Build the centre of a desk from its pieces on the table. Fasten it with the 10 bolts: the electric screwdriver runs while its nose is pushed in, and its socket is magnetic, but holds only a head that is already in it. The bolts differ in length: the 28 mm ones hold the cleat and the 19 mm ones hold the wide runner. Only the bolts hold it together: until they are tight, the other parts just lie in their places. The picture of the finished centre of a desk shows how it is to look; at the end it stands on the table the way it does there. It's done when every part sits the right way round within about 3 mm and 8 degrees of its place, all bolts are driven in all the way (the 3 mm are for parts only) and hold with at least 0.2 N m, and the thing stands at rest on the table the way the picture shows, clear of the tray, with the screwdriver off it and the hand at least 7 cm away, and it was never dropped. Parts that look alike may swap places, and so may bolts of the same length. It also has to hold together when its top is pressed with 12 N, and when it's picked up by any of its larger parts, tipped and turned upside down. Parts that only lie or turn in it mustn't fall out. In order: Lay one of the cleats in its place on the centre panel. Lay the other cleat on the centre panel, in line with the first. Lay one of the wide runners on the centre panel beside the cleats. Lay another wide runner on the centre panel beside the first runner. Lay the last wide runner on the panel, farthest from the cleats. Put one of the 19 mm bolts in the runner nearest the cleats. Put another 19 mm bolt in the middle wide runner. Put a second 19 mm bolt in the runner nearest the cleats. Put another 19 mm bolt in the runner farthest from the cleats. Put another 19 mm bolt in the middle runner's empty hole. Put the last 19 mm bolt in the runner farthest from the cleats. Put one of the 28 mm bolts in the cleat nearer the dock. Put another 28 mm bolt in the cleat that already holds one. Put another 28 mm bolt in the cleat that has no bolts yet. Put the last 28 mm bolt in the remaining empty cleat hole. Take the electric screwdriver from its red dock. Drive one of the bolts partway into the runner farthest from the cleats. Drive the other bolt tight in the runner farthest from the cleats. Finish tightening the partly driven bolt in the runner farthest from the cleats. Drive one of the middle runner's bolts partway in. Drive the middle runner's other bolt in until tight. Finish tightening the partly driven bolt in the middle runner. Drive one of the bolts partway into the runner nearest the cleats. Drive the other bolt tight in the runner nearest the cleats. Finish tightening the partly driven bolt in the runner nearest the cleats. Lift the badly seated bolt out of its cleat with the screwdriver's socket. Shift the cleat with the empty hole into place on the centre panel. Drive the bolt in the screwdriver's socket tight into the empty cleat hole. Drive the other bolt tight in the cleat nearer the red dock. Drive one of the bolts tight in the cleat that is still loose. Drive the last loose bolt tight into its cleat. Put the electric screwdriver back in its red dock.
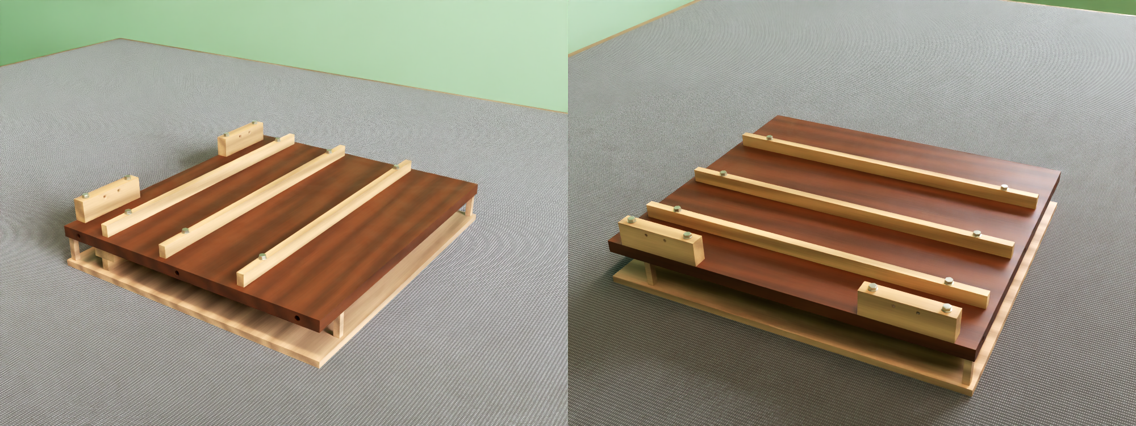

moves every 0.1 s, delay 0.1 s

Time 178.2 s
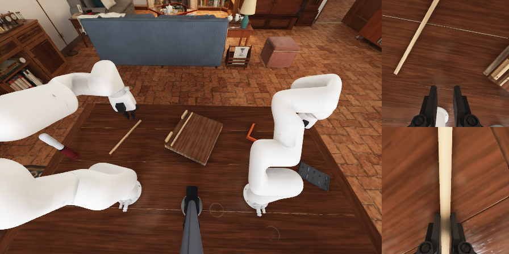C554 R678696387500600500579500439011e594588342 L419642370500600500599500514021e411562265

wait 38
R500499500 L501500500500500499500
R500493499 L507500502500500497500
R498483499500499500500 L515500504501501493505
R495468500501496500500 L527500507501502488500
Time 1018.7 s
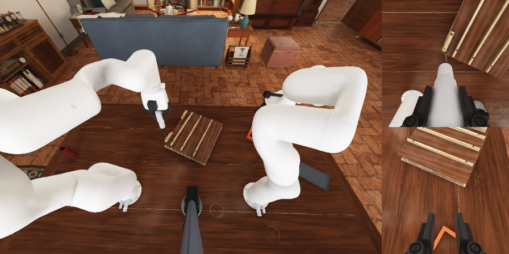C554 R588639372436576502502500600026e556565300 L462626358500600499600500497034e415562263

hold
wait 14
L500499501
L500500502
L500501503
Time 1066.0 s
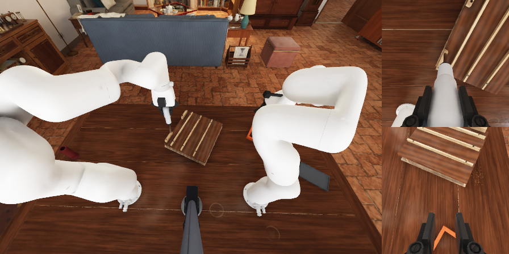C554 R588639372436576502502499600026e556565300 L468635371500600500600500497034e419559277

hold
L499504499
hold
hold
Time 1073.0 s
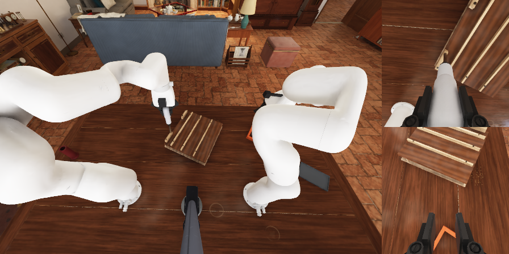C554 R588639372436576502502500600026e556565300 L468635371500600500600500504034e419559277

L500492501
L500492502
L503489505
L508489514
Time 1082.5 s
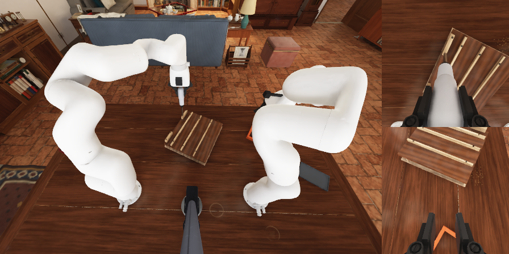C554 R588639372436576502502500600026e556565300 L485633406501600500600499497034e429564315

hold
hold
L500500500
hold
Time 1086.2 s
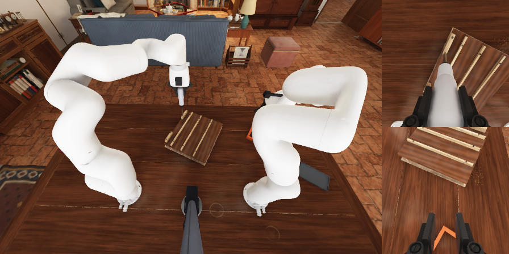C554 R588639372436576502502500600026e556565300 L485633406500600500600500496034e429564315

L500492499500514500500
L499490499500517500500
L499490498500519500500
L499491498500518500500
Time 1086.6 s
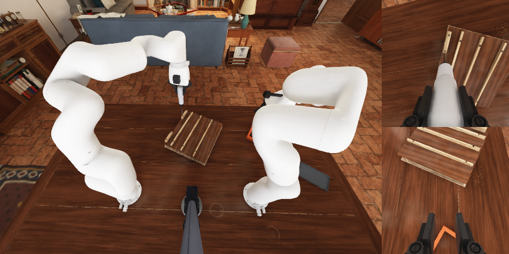C554 R588639372436576502502500600026e556565300 L485629405500600500597500474034e429563314

L499492498500514500500
L499493499500511500500
hold
hold
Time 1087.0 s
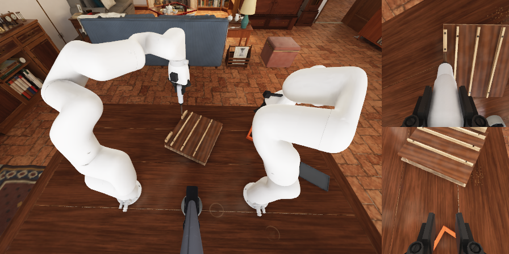C554 R588639372436576502502500600026e556565300 L484627404500600499590500456034e428563314

hold
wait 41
L500501501
L500503502
L501504503500501500500
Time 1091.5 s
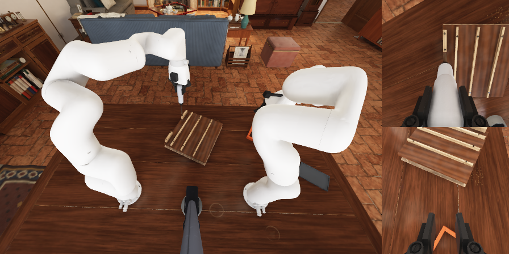C554 R588639372436576502502500600026e556565300 L485627405500600499590500456034e429563314

L501503502
L501502502
L501502502
L500503502
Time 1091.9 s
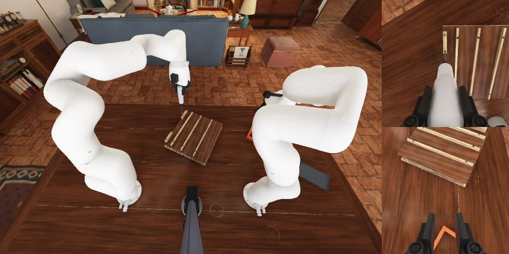C554 R588639372436576502502500600026e556565300 L485629406500600499589500455034e429563315

L500503502
L500503502
L501503502
hold
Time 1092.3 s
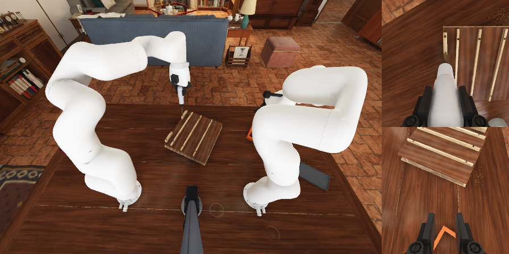C554 R588639372436576502502500600026e556565300 L485631406500600499589500455034e429564316

hold
hold
L500499500
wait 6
L500500500
L500501499
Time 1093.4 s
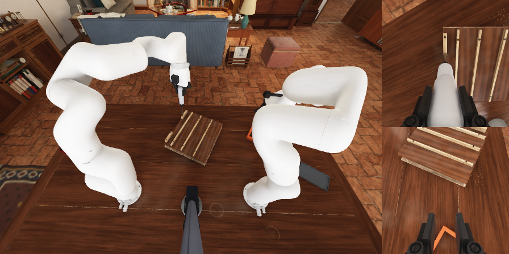C554 R588639372436576502502500600026e556565300 L485631407500600499589500455034e429564316

L500501499
L500500499
hold
hold
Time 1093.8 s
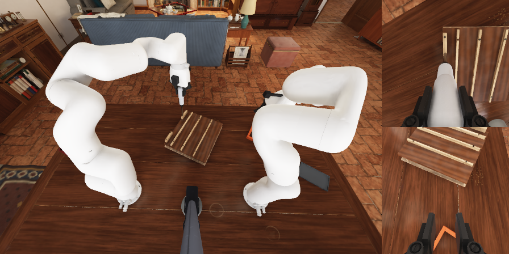C554 R588639372436576502502500600026e556565300 L485632406500600500589500455034e429564316

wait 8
L500500500
hold
L500500500
L500500500
hold
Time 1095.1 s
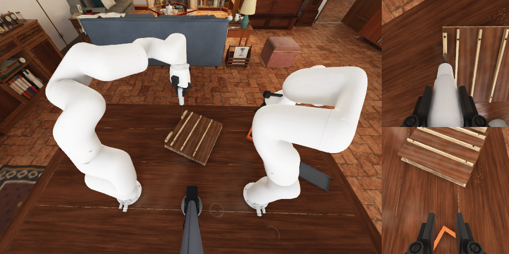C554 R588639372436576502502500600026e556565300 L485632406500600499589500455034e429564316

L500500500
hold
L500500500
hold
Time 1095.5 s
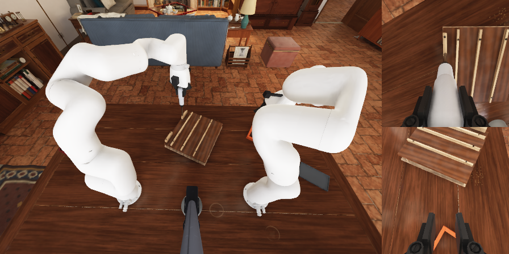C554 R588639372436576502502500600026e556565300 L485633406500600500589500455034e429564316

hold
L500499501
L500500501
L500500500
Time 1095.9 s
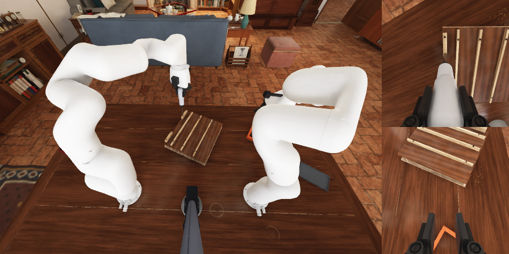C554 R588639372436576502502500600026e556565300 L485633406500600500589500455034e429564316

hold
hold
L500499500
hold
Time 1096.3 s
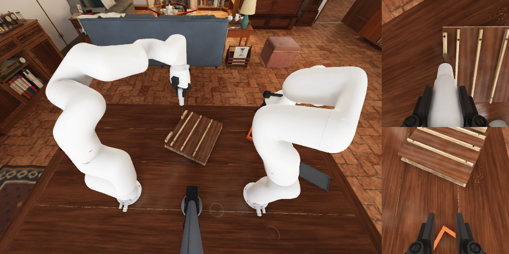C554 R588639372436576502502500600026e556565300 L485633406500600499589500455034e429564316

hold
hold
Le504500498
hold
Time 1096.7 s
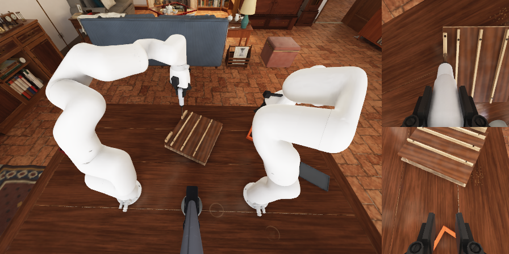C554 R588639372436576502502500600026e556565300 L485634406500600499589500455034e429564316

hold
hold
hold
hold
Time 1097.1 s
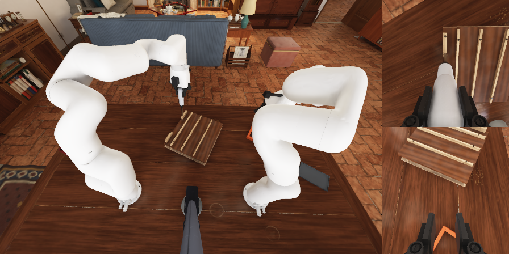C554 R588639372436576502502500600026e556565300 L485634406500600499589500455034e430564315

hold
hold
hold
hold
L500501500
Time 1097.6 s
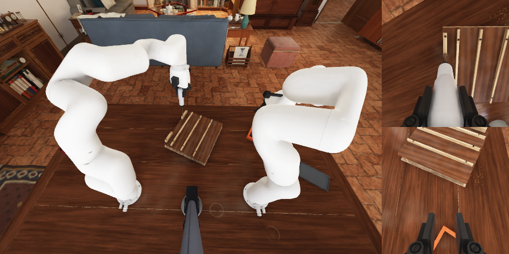C554 R588639372436576502502500600026e556565300 L485634406500600499589500455034e430564315

L500502500
L500503499
L500504499
L500505499
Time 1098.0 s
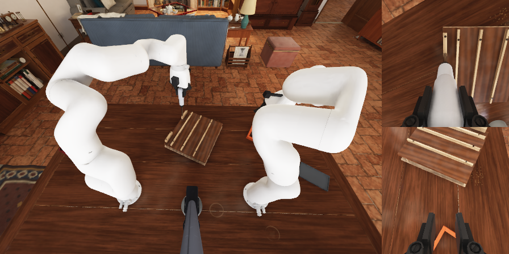C554 R588639372436576502502499600026e556565300 L485634406500600500589500455034e430564315

L500505499
hold
L499505499
hold
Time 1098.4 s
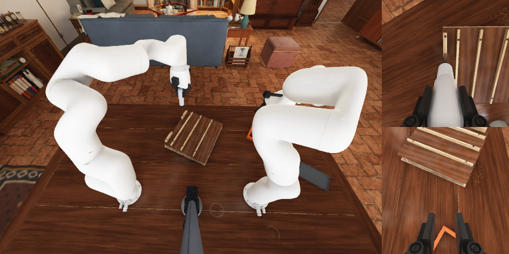C554 R588639372436576502502499600026e556565300 L485634406500600500589500455034e430564315

hold
L500505499
L500506499
hold
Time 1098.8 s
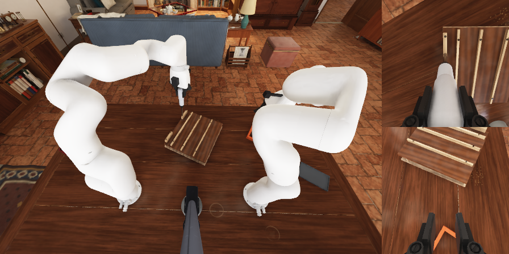C554 R588639372436576502502499600026e556565300 L485634406500600500589500455034e430564315

hold
hold
hold
hold
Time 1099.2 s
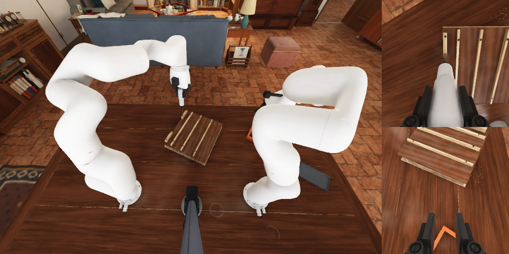C554 R588639372436576502502499600026e556565300 L485634406500600500589500455034e430564315

L499506499
hold
hold
hold
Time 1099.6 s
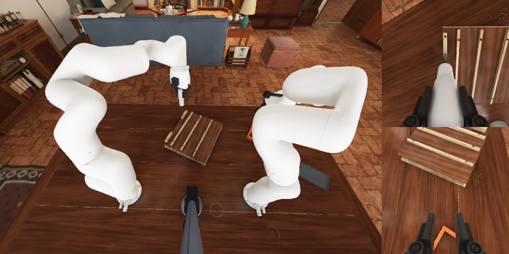C554 R588639372436576502502499600026e556565300 L485634406500600500589500455034e430564315

hold
hold
hold
hold
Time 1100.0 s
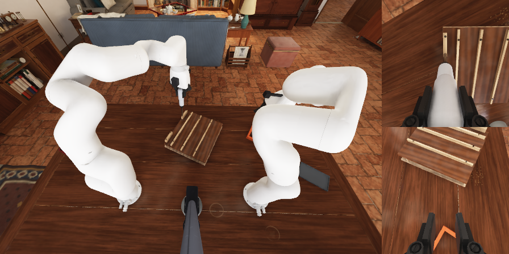C554 R588639372436576502502499600026e556565300 L485634406500600500589500455034e430564315

hold
hold
hold
L500505499
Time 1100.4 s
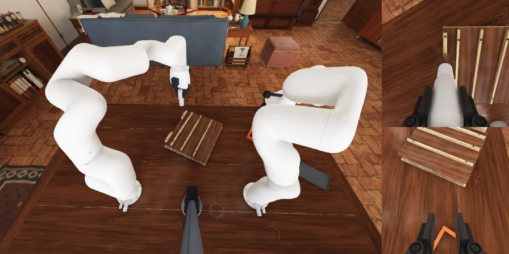C554 R588639372436576502502499600026e556565300 L485635406500600500589500455034e430564315

hold
L500506499
hold
hold
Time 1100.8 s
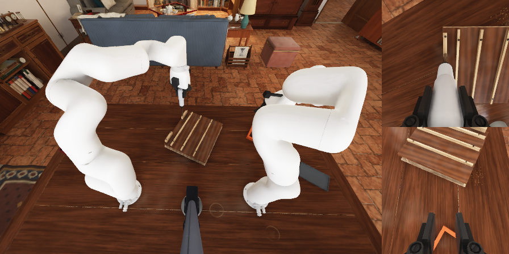C554 R588639372436576502502499600026e556565300 L485635406500600500589500455034e430564315

hold
hold
hold
hold
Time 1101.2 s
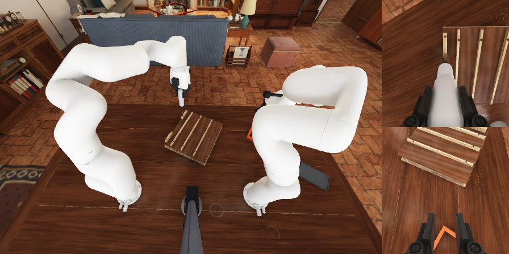C554 R588639372436576502502499600026e556565300 L485635406500600500589500455034e430564315

hold
hold
hold
L499506499
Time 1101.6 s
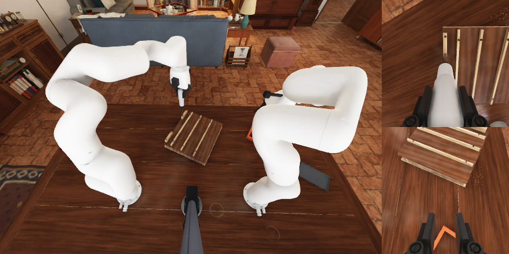C554 R588639372436576502502499600026e556565300 L485635406500600500589500455034e430564315

hold
hold
hold
hold
